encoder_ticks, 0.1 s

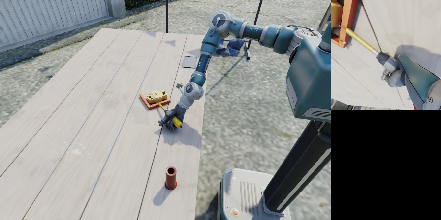R joints 92 28 -135 100 17 -23 -83, 590 3 795, 78 59 -21, -22 -5 -97, 0, tips 10 51 119, 19 38 118, 6 39 72, -10 40 71, -23 38 69. Torso joints 664. Base. Camera 423 677 1538, 15 -71 -69, -98 -20 -1
3099,2361,510,3186,2245,1789,1104,0,10,51,119,19,38,118,6,39,72,-10,40,71,-23,38,69,664,0,0,2048

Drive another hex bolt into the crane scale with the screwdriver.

3055,2392,557,3190,2181,1769,1110,0,18,72,108,21,27,110,7,40,69,-10,40,67,-21,39,60,664,0,0,2048
